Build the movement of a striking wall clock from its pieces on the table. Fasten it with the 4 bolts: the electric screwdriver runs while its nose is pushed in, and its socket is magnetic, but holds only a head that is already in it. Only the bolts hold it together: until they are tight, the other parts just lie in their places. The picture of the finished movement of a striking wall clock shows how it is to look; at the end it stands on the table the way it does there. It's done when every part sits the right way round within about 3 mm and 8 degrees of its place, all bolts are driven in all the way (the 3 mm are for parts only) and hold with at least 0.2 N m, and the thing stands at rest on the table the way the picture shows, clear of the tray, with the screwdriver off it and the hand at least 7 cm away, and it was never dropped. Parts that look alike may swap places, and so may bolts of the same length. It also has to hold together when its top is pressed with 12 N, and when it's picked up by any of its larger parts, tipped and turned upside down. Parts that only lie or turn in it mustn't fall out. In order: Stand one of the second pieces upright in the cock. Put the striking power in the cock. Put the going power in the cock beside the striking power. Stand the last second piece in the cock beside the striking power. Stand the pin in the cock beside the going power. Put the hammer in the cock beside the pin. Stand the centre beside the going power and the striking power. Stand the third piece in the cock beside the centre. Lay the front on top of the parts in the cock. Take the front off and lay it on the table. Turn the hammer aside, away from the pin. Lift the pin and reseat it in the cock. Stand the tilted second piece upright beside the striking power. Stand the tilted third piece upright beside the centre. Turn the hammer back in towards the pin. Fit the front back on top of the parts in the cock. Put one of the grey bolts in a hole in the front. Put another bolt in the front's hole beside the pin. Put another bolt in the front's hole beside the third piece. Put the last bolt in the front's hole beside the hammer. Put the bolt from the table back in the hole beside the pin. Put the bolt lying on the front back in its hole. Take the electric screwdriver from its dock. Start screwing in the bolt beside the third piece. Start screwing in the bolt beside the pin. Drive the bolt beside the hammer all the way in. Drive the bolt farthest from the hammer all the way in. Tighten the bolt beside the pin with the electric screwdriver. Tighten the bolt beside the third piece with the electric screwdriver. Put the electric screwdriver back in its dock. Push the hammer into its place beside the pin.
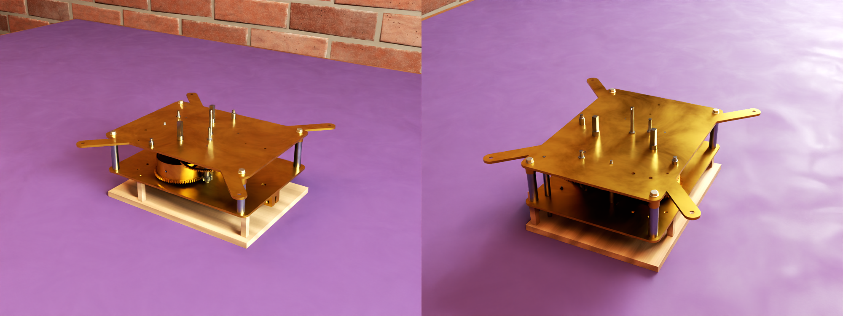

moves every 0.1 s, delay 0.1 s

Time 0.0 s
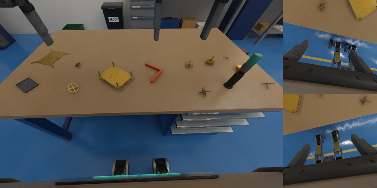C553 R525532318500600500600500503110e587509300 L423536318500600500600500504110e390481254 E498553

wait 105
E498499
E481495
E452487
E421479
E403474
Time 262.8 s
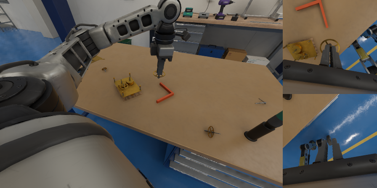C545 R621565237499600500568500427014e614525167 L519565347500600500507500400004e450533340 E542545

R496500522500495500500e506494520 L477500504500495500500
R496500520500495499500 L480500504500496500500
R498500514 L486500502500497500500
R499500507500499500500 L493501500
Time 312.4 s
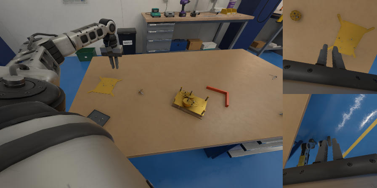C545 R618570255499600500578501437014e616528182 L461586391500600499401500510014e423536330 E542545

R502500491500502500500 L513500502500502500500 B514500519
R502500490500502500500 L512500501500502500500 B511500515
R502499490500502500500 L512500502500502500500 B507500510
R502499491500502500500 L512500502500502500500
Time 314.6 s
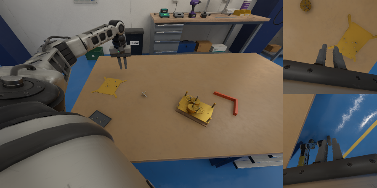C545 R620570247499600500574500433014e616528177 L473587392505600497400504493018e430539334 E542545

L504504498497482498500
L503504498497483498500
L503504498496483497500
L502504498496482497505
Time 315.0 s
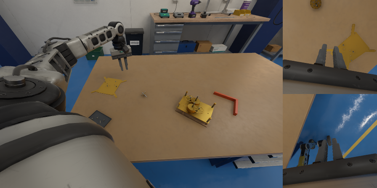C545 R620570247499600500574500433014e616528177 L474589391509599494406507467018e430540334 E542545

L503505498496482498500
L503505498495482498500
L503504497495483498500
L503504497495483499500
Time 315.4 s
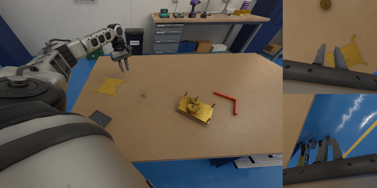C545 R620570247499600500574500433014e616528177 L475591390515598491419507442023e430541334 E542545

L503504498495483499500
L503504498495483499500
L503504498495483499500
L503504498494483499500
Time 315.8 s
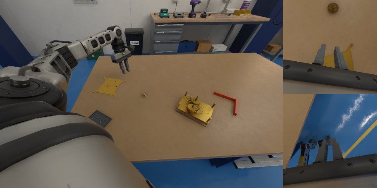C545 R620570247499600500574500433014e616528177 L477593389519597488437503423023e430542334 E542545

L503504498494483499500
L503503498494483499505
L503503498494483499500
L504504498493483499500
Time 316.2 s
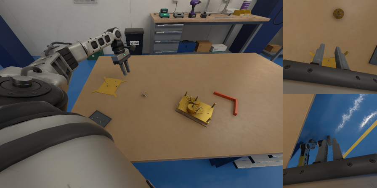C545 R620570247500600500574500433014e616528177 L478594389524596485459496409028e430543333 E542545

L503504498493483500500e500499500
L502503498493483500500
L502503498493483500500
L503504497493484500500
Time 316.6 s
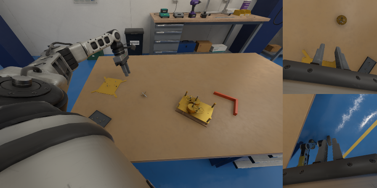C545 R620570247499600500574500433014e616528177 L479596388529594482484486402028e430543334 E542545

L503504497492484500500
L502504498492484500500
L502504498492484500500
L503504498492484500505
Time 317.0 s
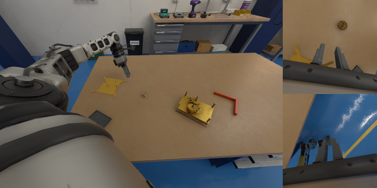C545 R620570247500600500574500433014e616528177 L480598386534592479508474404028e431545333 E542545

L504504498492484501500
L504503498491484501500
L503503498491484501500
L503504498491484501500
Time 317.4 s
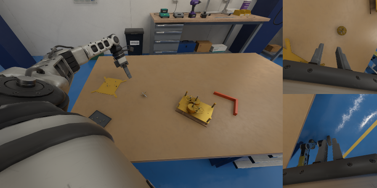C545 R620570247500600500574500433014e616528177 L482599386539589476532463413033e431546333 E542545

L503504498491485501500
L503503499490485501500
L503503498490485501500
L503503497490485501504
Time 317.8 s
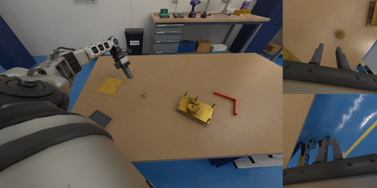C545 R620570247500600500574500433014e616528177 L483601385543586473551452429033e432547333 E542545

L503503497490485502500
L503503497490485502500
L503504497490485502500
L502504498489485502500
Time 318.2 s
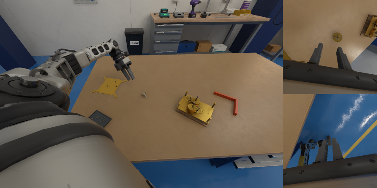C545 R620570247499600500574500433014e616528177 L485602383548583470567444451037e432548333 E542545

L502504498489486502500
L502504498489486502500e502499501
L502503498489486502500
L502503498489486502504
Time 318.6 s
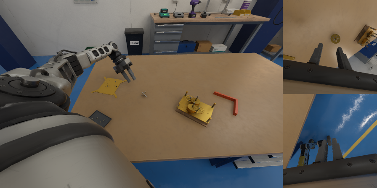C545 R620570247500600500574500433014e616529177 L486604382552579468577440477037e433549333 E542545

L503504497488486503500
L503504498488487503500
L503504498488487503500
L504504498488487503500
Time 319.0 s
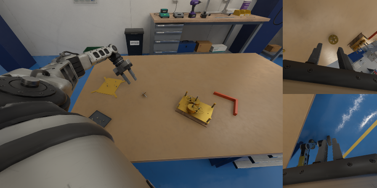C545 R620570247499600500574500433014e616529177 L487605382555576465581441501041e434551333 E542545

L503503498488487503500
L503503498488487503500
L503503498488487503500
L504503497487488503504
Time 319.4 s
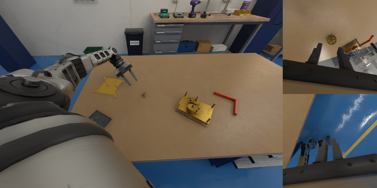C545 R620570247500600500574500433014e616529177 L488607381560571463580449531041e436552333 E542545

L503503498487488503500
L502503498487488504500
L502504498487488504500
L503504499487488503500
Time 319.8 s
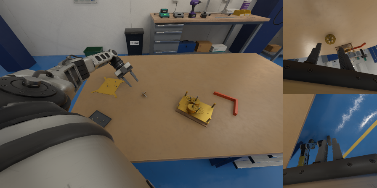C545 R620570247500600500574500433014e616529177 L489608380563567461575462554045e438554334 E542545

L503503499487488503500
L503503499486489504500
L502503498487490504500
L502503497489491503500
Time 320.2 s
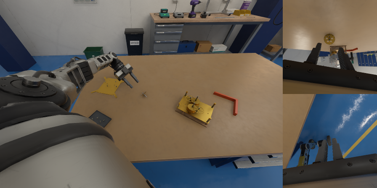C545 R620570247500600500574500433014e616529177 L491610379567562459565479573045e441555334 E542545

L501503498490492503500
L501502499490493503500
L502501499494496502500
hold
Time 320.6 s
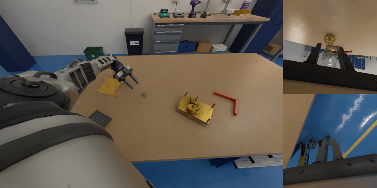C545 R620570247499600500574500433014e616528177 L491611378569559457557493582045e443557334 E542545

hold
L499500500500500500500
hold
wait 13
L502501499
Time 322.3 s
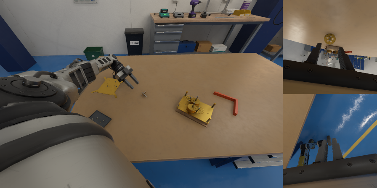C545 R620570247500600500574500433014e616528177 L491611378569559457556494582045e443557334 E542545

L509507493
L516513488
L519516487500499500500
L518516488
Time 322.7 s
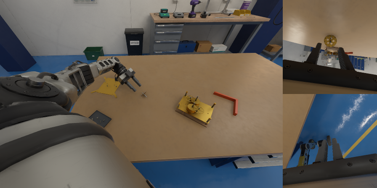C545 R620570247500600500574500433014e616529177 L495614375569559457557494582045e441559333 E542545

L515515490e500504498
L512511493
L506505497
L502502499
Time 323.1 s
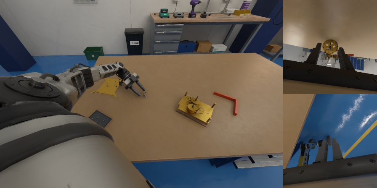C545 R620570247499600500574500433014e616529177 L502620371569559458556494583045e441561331 E542545

hold
hold
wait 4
L501500499
L503501499
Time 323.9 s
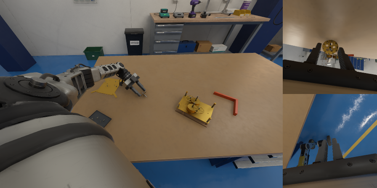C545 R620570247500600500574500433014e616528177 L502621371569559458556494583045e441561331 E542545

L503501499499500500500
hold
L501500500
hold
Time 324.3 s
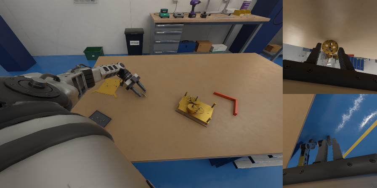C545 R620570247500600500574500433014e616528177 L503621371569558457556494583045e442562331 E542545

L500500500500500500460
L500500500500500500460
L499500500500500500463
hold
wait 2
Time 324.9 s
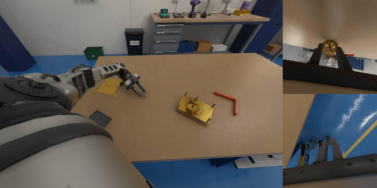C545 R620570247500600500574500433014e616528177 L503621371569558457556494583037e442562331 E542545

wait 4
L501497500
L501491500
L501482500
L500471499
L500466499
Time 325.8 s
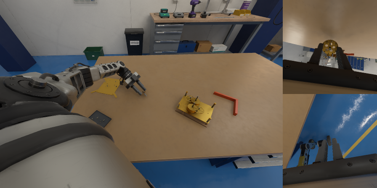C545 R620570247499600500574500433014e616528177 L504617371569558457556495583037e440560332 E542545

L500469500
L501478500
L501489500
hold
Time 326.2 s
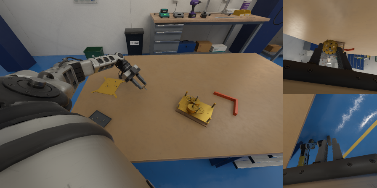C545 R620570247499600500574500433014e616528177 L504604370569559457556494583037e434554332 E542545

hold
hold
hold
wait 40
R499500501500500500520
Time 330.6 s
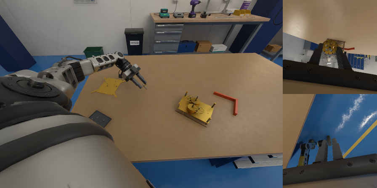C545 R620570247500600500574500433014e616528177 L504604370569558457556494583037e434554332 E542545

R492502508503496499500
R482504518507492497523
R475505524510489495500 L506496493503505500500
R471506527511488495520 L513492484506510499500
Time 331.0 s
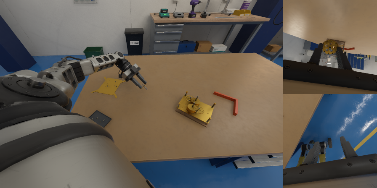C545 R614571253502600507579502439054e616529178 L504603370569559457556494582037e434554332 E542545

R471506529511488495500 L517489479508513498500
R472505530511488494520 L518488478508515497500
R473504529511488493500 L519488478508516497500
R473503528511488492514e502502517 L520487477507516496500
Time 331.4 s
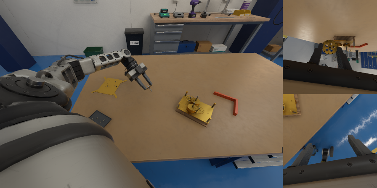C545 R602573265508597524589503455094e617531183 L512599361561562451572483568037e434553332 E542545

R471503528511488492500 L520487476507516496500e508497504
R470503527510488492500 L520487477506516496500
R471504527510488491500 L520486478506516495500
R473506527510489491500 L519488477505516495500
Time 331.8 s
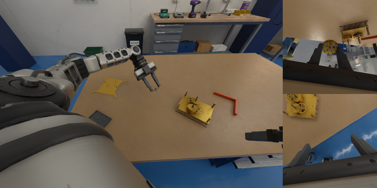C545 R589575277514590541596497472108e618532192 L521593351552564443584472546037e438553334 E542545

R473503528510489490500 L519486478505516495500
R472503527509490490500 L519487478504516495500
R471502528509490489500 L519487478504516494500
R470503529509490489500 L519486476503516493500
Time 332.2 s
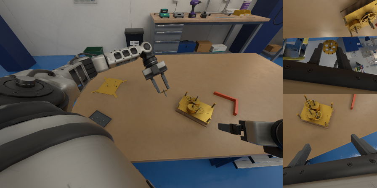C545 R577577290520581556598485487108e617535205 L529587341542565437590463522037e445554336 E542545

R470504528509490488500 L519485476503516493500
R471506527509491488500 L519486477502516493500
R471505528509492488500 L519486478502516493500
R470503528509492487500 L519487479501515493500
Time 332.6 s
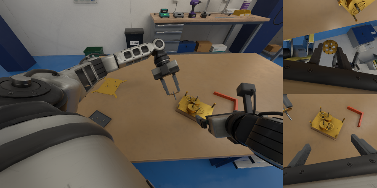C545 R564579302525568569595468497108e611540221 L537581331533564430588453498037e454554337 E542545

R470502528509492486500e478503536 L518492477501513493500e521500501
R471504527508492486500 L517499474500511494500
R477506528507494488500 L514507473500507496500
R484508528506495491500 L510513476
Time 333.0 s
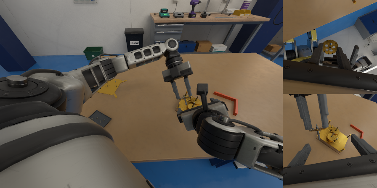C545 R551580314529553580586449503108e601542237 L545579320525562425581445481037e464555337 E542545

R494510527504497494500 L505510485
R503512523e492502507 L502504494
R505508514 L500501499500500500500
R503503505
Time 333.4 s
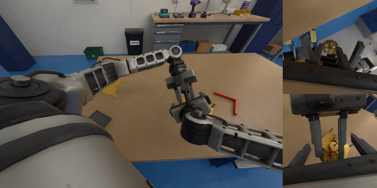C545 R550585325530547583582443503108e595545244 L547583315525562425581444481037e465558336 E542545

L500500501
hold
hold
hold
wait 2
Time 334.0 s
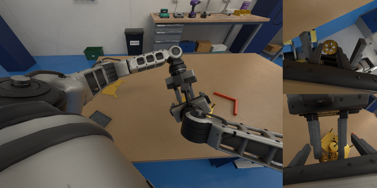C545 R550585326530547583582443503108e595545244 L547583315524562425581444480037e465558336 E542545

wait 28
R499498497 L499498502
R497492484499500500500 L497491513501500501500
R499488471497500501500 L496487523504499502500
R512490464493500502500 L501495524509498505500
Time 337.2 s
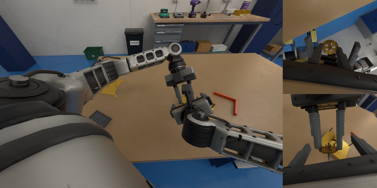C545 R549583321529548582582443504108e596545243 L546580319524563426581445480037e465557336 E542545

R527495461488500504500e529483468 L508507521513497507500
R535497461485500505500 L512513518514497508500
R537499461484500506500 L512515517515496509500
R538502462484500506500e526482451 L512516517516495508500
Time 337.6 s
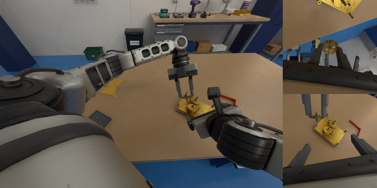C545 R561580304526564572586450514108e607538230 L550583328519578440587459475037e471552338 E542545

R539503463484500505500 L512516517516495507500e515491500
R539502463484500505500 L512517516516496507500
R539500462485500506500 L513516516516495507500
R538500461484500506500 L513519515516495507500
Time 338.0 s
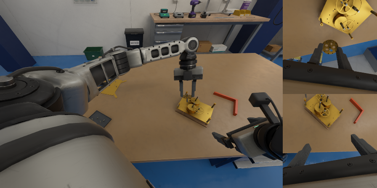C545 R578581288520581555589462524108e616530209 L555590335513592462593476473037e478548337 E542545

R538496463484500505500 L513517515516495506500
R538498463484500505500 L512516516516495506500
R538501463484501506500 L512515516516495506500
R539502464484501506500 L512514515515495505500
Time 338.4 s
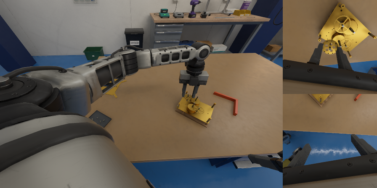C545 R594580271512593535592476532108e618526189 L560598342505599485597492476037e486546335 E542545

R539501465484500505500 L510511512513496504500
R538500465484500505500 L506506507508498502500
R536499466485500505500
R532498470487500504500
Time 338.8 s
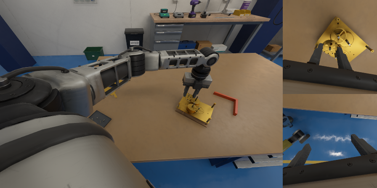C545 R611581256504599512593492535108e616526178 L564601346501600501598500480037e493545333 E542545

R525498476490500503500e499496495
R514499487494500501500
R505500496498500500500 L500501500
hold
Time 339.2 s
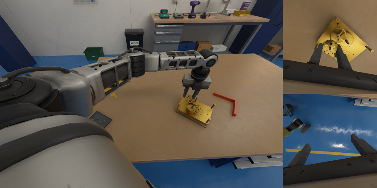C545 R620582248500600500593500536108e616526176 L564603346501600501598499480037e493546333 E542545

hold
hold
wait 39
L501504499500497500500
L501508498500495500500
